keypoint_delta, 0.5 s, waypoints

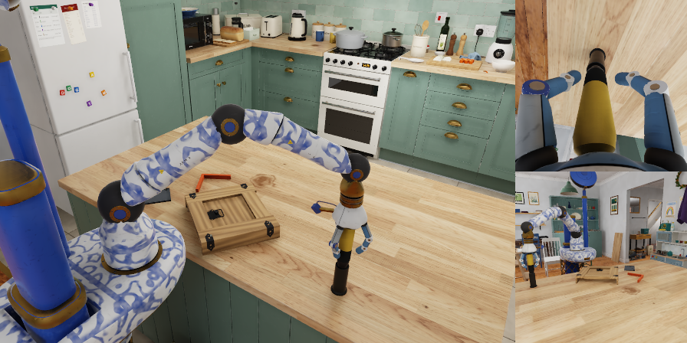R 247 709 829, 3 100 -1, 73 -1 68, 56, tips 0 -41 146, 28 15 146, -29 16 146. Base. Camera 868, 0 49 87, 100 0 0

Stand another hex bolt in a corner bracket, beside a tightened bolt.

R499500500490499491511499510t500498501i509506500m492505500 B500500500
